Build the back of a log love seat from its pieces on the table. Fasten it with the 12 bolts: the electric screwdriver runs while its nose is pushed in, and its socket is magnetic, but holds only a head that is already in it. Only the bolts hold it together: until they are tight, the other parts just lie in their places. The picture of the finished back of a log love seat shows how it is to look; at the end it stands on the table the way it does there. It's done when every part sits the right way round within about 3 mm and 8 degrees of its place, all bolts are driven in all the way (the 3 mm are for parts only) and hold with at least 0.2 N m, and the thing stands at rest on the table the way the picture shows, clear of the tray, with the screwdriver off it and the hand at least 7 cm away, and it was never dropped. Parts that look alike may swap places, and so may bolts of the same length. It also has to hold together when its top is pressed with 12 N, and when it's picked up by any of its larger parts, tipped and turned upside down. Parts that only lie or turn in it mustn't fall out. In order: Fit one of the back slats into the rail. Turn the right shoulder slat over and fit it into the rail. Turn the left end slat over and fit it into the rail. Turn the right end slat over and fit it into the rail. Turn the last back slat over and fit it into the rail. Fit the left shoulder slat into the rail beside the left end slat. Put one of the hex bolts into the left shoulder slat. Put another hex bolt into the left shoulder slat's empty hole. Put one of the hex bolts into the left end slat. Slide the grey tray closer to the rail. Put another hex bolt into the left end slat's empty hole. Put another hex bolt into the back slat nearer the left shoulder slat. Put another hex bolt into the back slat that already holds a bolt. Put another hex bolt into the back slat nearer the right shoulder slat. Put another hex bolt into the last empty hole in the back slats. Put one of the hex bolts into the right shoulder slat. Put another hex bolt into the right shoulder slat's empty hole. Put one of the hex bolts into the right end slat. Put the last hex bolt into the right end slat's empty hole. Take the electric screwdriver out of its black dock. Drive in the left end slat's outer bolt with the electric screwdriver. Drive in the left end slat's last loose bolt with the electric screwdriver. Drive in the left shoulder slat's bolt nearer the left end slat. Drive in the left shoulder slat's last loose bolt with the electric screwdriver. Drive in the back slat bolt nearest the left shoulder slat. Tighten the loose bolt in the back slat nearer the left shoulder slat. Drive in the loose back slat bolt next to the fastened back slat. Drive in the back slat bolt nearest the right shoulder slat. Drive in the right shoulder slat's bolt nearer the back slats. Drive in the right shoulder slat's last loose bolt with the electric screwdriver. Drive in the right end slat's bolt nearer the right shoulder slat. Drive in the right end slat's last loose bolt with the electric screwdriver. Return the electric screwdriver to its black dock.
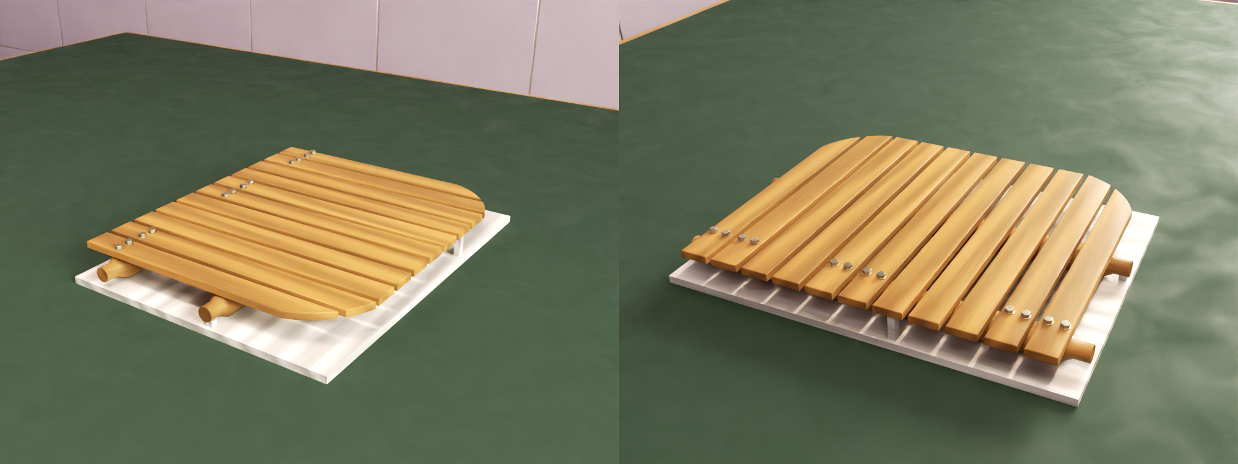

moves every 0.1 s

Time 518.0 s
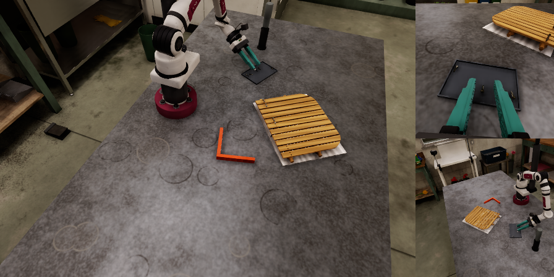C551 R555675497562553442432500427031

hold
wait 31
R501500500500500500479
R501501500
R501503500500499500500
R501504501500498500500
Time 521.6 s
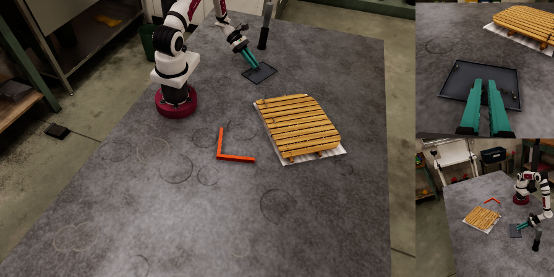C551 R556676497563553443432500426010

R500505501500498500500
R500505500
R500504500
R500503500
hold
